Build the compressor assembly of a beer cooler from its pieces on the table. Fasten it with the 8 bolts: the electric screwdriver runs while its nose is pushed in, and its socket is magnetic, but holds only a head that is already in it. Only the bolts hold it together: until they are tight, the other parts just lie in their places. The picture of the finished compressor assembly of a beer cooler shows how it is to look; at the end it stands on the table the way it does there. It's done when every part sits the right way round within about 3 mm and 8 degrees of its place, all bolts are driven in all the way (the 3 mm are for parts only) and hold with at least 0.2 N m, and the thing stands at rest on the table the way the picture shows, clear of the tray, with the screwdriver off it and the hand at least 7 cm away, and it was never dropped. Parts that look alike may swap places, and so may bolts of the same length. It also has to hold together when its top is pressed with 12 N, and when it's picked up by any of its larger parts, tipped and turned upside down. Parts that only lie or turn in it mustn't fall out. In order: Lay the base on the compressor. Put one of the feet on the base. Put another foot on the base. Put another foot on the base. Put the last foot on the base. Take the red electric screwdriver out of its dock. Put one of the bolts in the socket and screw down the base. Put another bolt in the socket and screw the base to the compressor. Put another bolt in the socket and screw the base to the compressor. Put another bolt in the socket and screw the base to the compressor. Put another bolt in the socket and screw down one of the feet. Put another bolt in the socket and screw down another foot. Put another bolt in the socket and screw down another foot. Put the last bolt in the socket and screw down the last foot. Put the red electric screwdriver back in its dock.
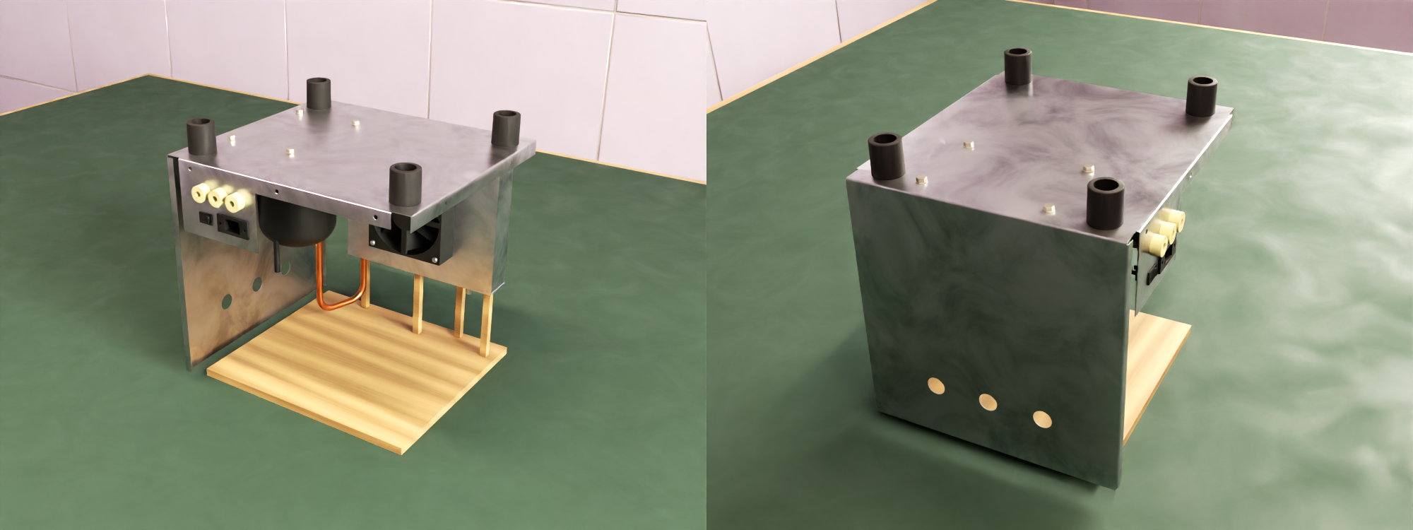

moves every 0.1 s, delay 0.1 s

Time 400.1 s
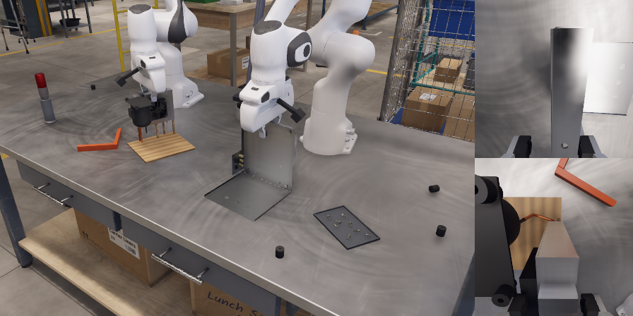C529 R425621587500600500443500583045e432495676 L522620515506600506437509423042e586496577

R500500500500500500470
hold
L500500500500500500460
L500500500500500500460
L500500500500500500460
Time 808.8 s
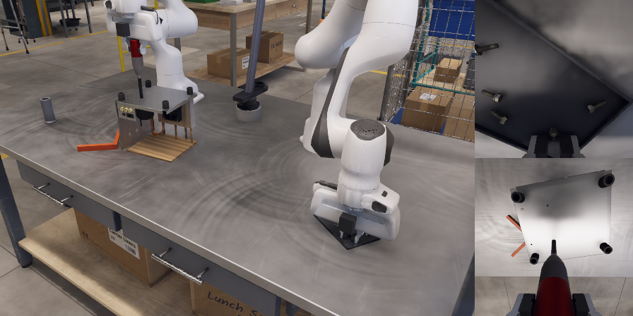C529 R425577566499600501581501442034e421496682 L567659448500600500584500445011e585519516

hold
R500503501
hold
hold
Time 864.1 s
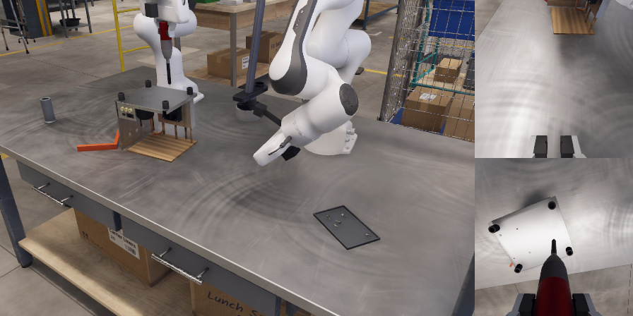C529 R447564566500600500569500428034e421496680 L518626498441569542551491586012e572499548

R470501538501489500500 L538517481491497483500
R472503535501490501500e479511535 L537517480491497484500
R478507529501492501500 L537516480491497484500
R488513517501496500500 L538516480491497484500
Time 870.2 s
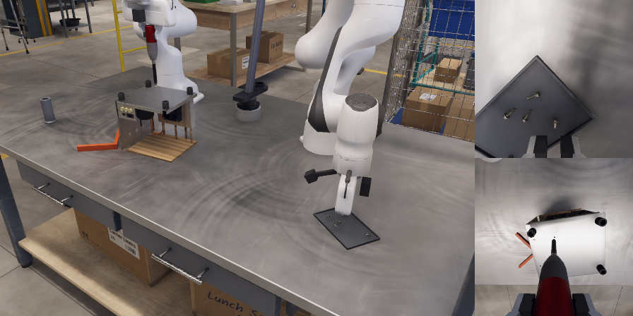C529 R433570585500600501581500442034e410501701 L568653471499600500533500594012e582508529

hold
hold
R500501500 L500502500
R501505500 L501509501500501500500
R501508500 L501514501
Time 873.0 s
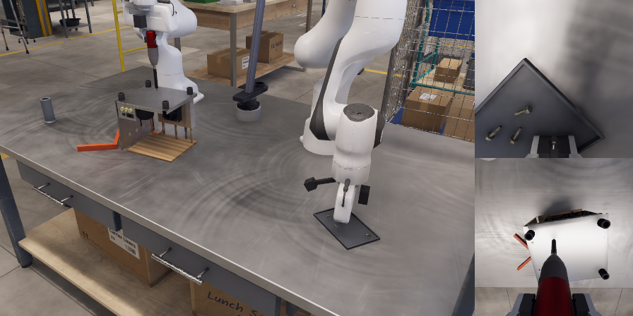C529 R433574585500600501581500442034e410501700 L569659471500600500535500594006e581512524

hold
R500501500 L498499500
R500501499 L495498499
L495499499
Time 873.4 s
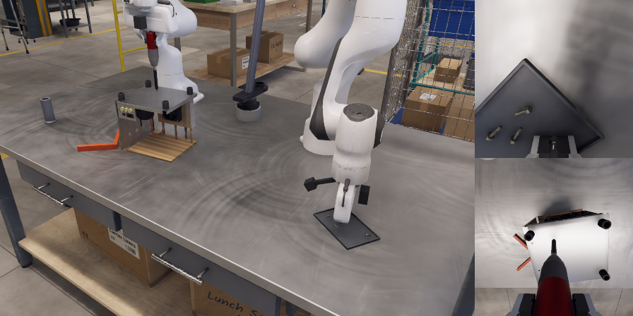C529 R433575585500600501581500442034e410500700 L568659471500600500535500594006e581512524

hold
L500501500
L500501500500500501514
L500500500500500501505
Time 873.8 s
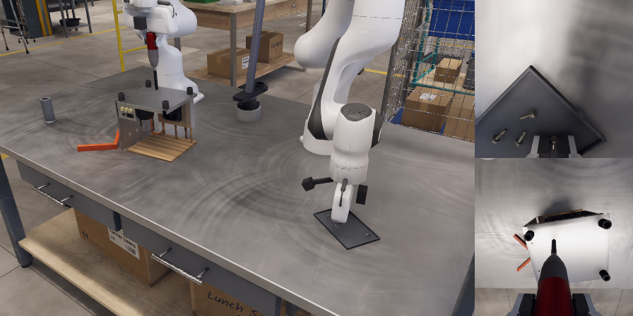C529 R433576584500600501581501442034e410500699 L567659471500600500535500594006e581512524

L500500500500500500500
hold
hold
hold
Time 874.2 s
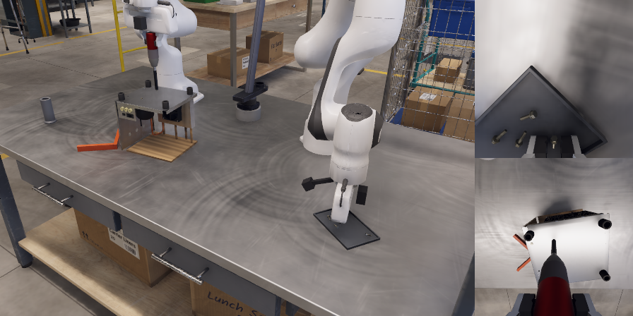C529 R433576584500600501581501442034e410500699 L567659471500600500535500594011e581512524

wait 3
L502499499
L504499498
R500500500499500500500 L505499498
L504501499
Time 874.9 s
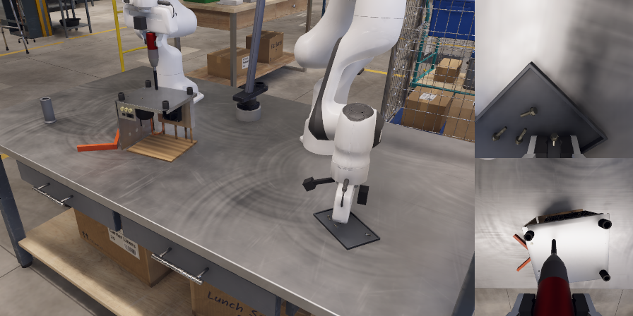C529 R433576584500600501581501442034e410500699 L568659470500600500535501594011e581512524

hold
L501501500
L500501500
hold
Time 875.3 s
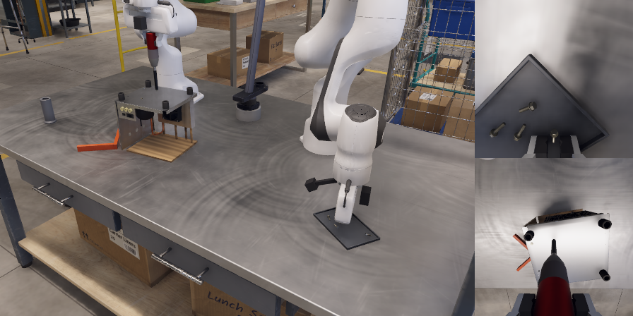C529 R433576585500600501581500442034e410500700 L569659470500600500535500594011e582512524

L500501500
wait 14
R500502500 L500500500
R500504500
R499505500
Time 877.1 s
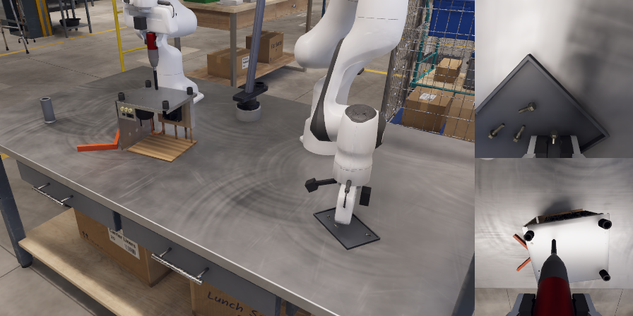C529 R433576585500600501581500442034e410500700 L569659470500600500535500594011e582512523

hold
R500503500
hold
hold
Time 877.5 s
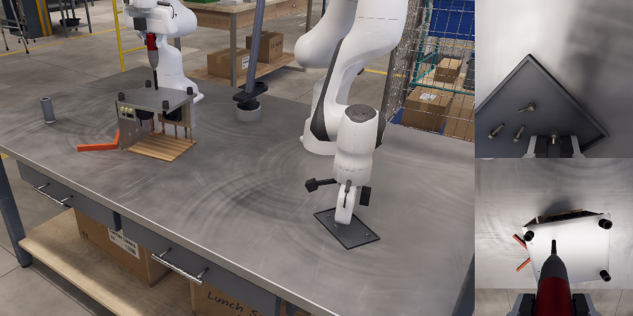C529 R433576585500600501581500442034e410500700 L569659470500600500535500594011e582512523

R500504500
L501500500
hold
hold
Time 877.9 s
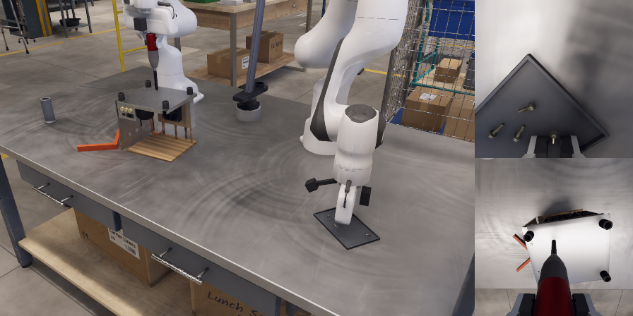C529 R433576585500600501581501442034e410500699 L569659470500600500535500594011e582512523

hold
hold
R500504500
hold
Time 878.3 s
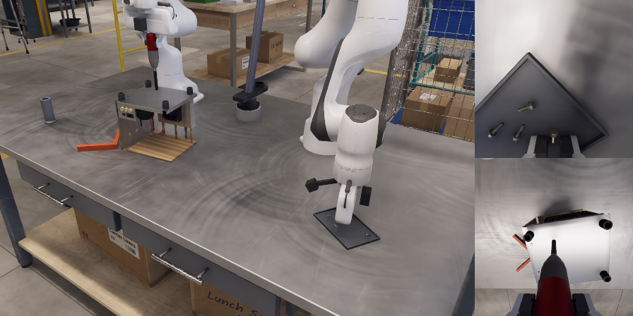C529 R433576585500600501581501442034e410500699 L569659470500600500535500594011e582512523

hold
hold
hold
hold
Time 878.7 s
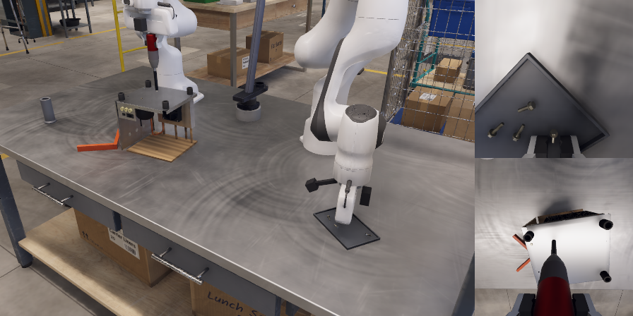C529 R433577585500600501581501442034e410500699 L569659470500600500535500594011e582512523

hold
hold
hold
hold
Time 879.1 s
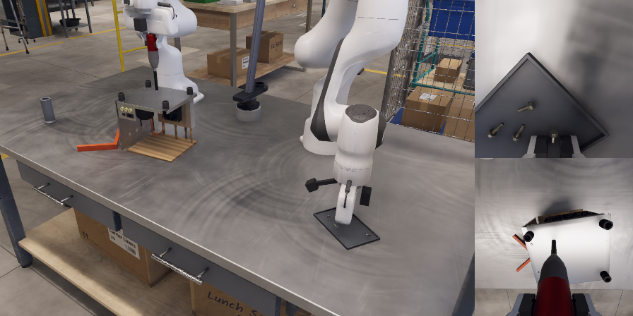C529 R433577585500600501581501442034e410500699 L569659470500600500535500594011e582512523

hold
R500503500
hold
R500504500
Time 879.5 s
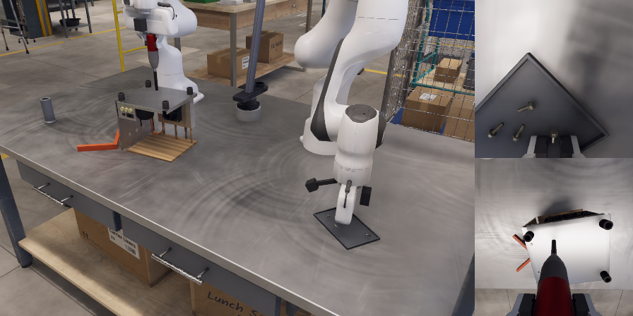C529 R433577585500600501581501442034e410500699 L569659470500600500535500594011e582512523

hold
hold
hold
hold
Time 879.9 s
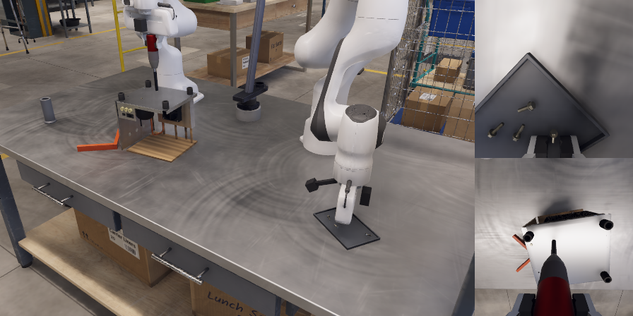C529 R433577585500600501581501442034e410500699 L569659470500600500535500594011e582512523

hold
hold
R500503500
hold
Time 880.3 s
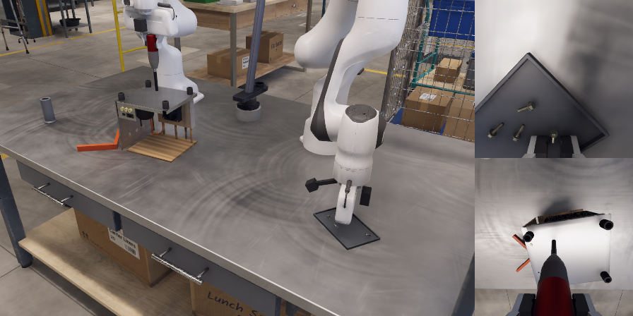C529 R433577585500600501581501442034e410500699 L569659470500600500535500594011e582512523

hold
R500503500
hold
hold
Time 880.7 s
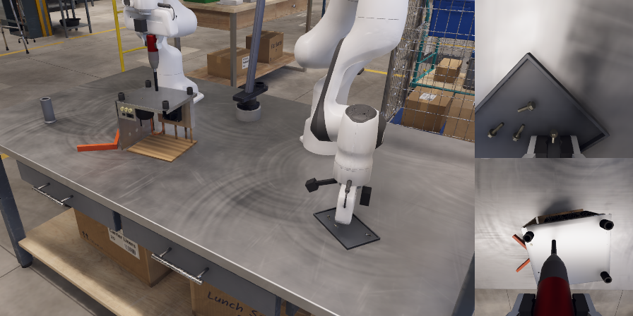C529 R433577585500600501581501442034e410500699 L569659470500600500535500594011e582512523

hold
hold
hold
hold
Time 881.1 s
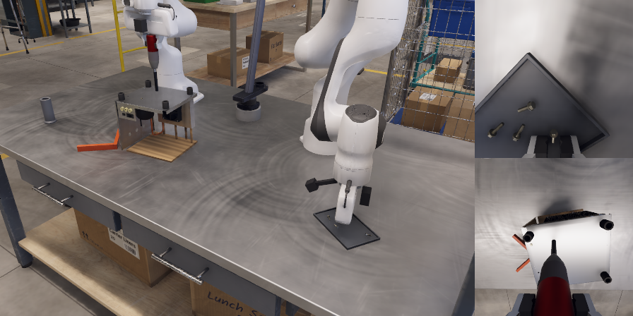C529 R433577585500600501581501442034e410500699 L569659470500600500535500594011e582512523

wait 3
R500500500
R500497500
hold
hold
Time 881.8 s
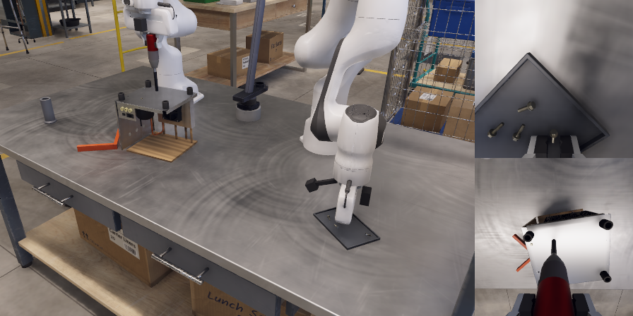C529 R433577585500600501581500442034e410500700 L569659470500600500535500594011e582512523

hold
hold
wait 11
L500499501
hold
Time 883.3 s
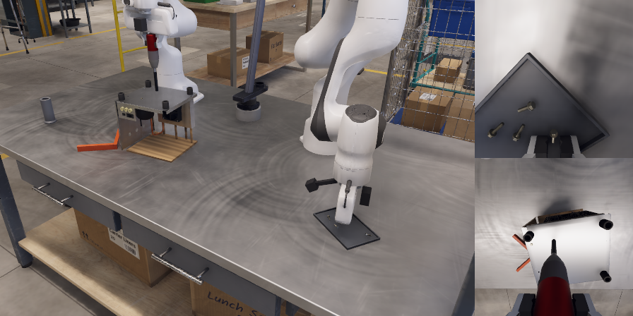C529 R433577585500600500581500442034e410500700 L569659470500600500535500594011e582512523

hold
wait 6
L500500500500500500489
hold
hold
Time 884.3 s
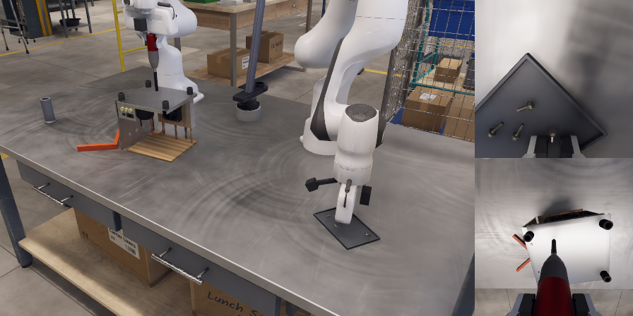C529 R433577585500600500581500442034e410500700 L569659470500600500535500594011e582512524

hold
hold
hold
hold
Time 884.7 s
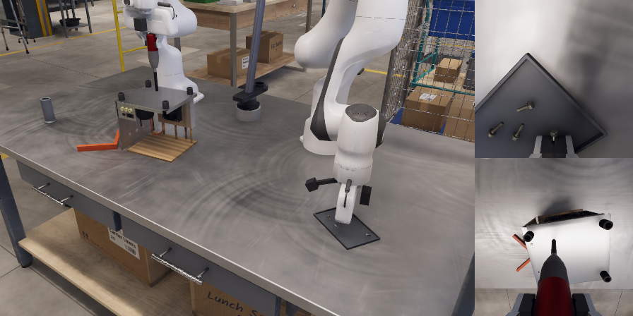C529 R433577585500600500581500442034e410500700 L569659471500600500535500594002e582512524

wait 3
L500497500
L500491500
L500486499
L500485500e504491514
L500489500
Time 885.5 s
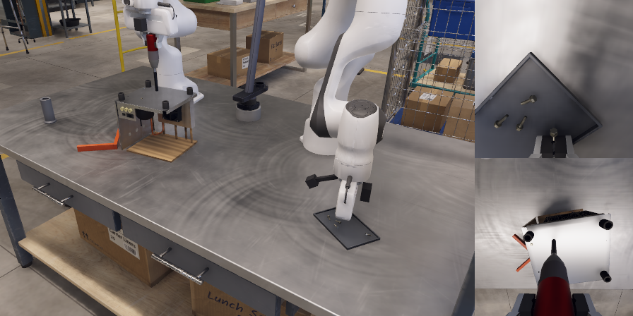C529 R433577585500600500581500442034e410500700 L569656470500600499535501594002e582510527

L500494500
L500499500
hold
hold
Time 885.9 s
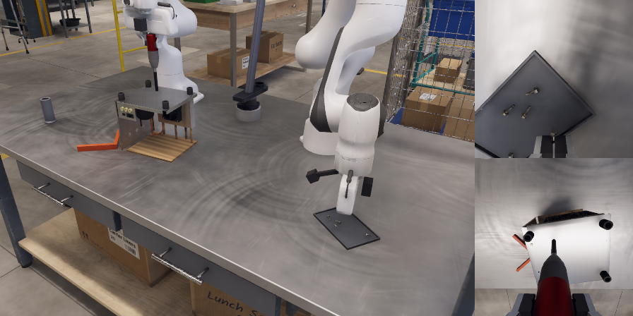C529 R433577585500600500581500442034e410500700 L569653470500600500535500594002e583508530

hold
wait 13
L499497500
L497490502501500501500
L491483505502501504500
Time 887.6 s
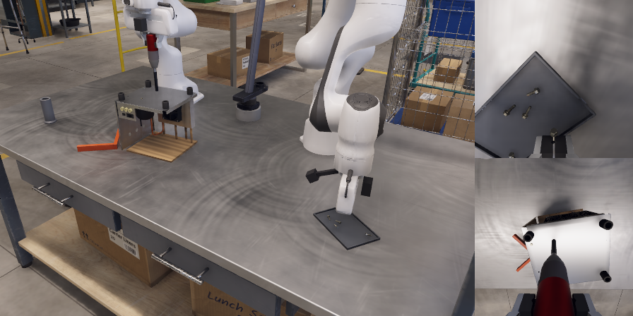C529 R433577585500600501581500442034e410500700 L569652471499600500535500594002e583508530

L479482511505502508500
L468484516509503512500
L463484519510503514500
L462483520510503515500
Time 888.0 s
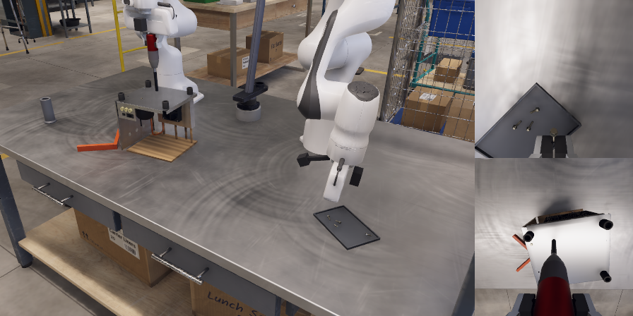C529 R433577585500600501581500442034e410500700 L559645476487599509538497592002e583504537

L461484520510503516500
L461484519510503516500
L461484520510503516500e495497508
L462484520510503516500
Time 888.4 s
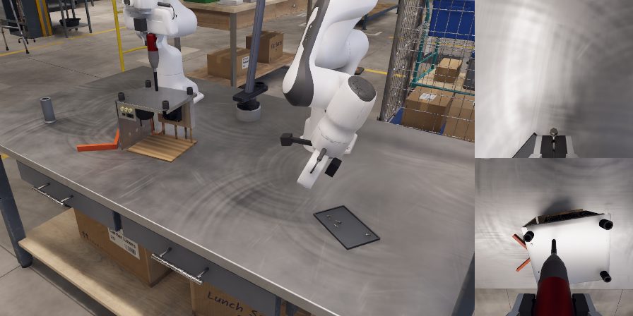C529 R433577585500600500581500442034e410500700 L543638485467591523544493590002e579501544

L462484520510503516500
L461483520509503516500
L461482520509503516500
L462482519509502517500
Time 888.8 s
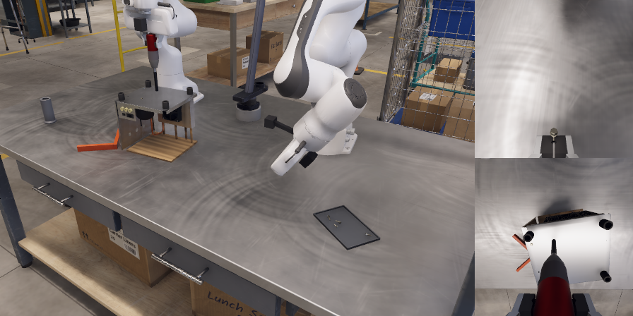C529 R433577585500600500581500442034e410500700 L526631494449578537549492587002e576500546

L462483519509502517500e507502494
L462483519509502517500
L462482520508502517500
L462481521508502517500e512505487
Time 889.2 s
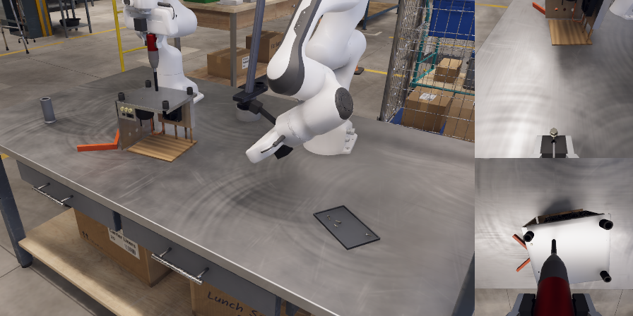C529 R433577585500600500581500442034e410500700 L510623502434558547554493584002e577500545

L461482521509502516500
L462482520509501516500
L462482520508501517500
L463483519507500516500
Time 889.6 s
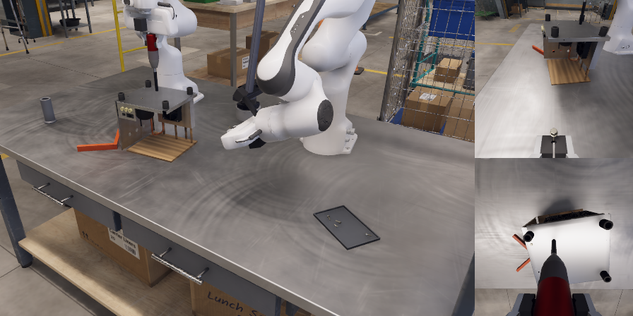C529 R433577585500600500581500442034e410500700 L493616512424536555558497582002e582503539

L465487518507500514500e515519471
L469491516505500510500
L476497513503500506500
L483501511
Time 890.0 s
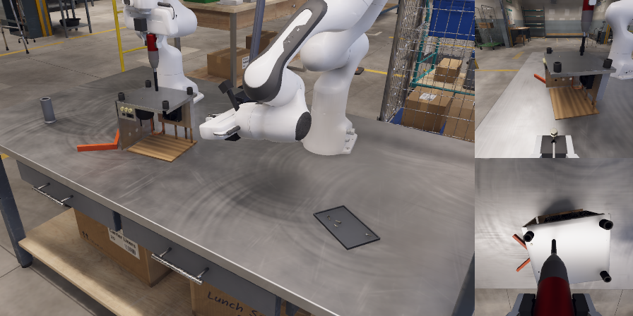C529 R433577585500600500581500442034e410500700 L479610519420517557558500581002e587510528

L492502506
hold
hold
hold
